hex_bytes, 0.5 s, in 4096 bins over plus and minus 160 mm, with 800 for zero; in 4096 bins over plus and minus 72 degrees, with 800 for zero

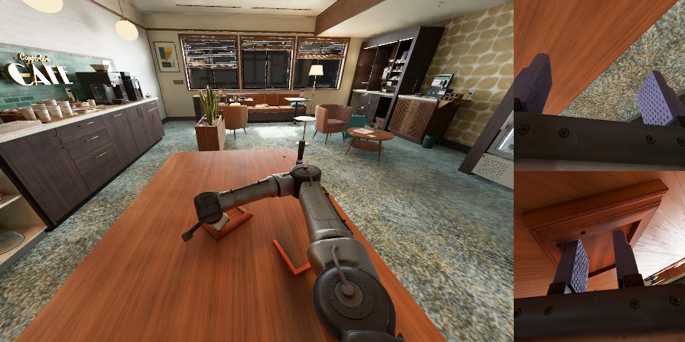R -152 489 486, -4 86 50, -81 -32 48, 29. L -431 389 -345, 0 100 0, -83 0 -55, 94. Base. Head -84 29. Camera 528, 0 48 88, 100 0 0

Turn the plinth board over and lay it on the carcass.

8C07C5796800800800ADB800800800800800800000800800800800800
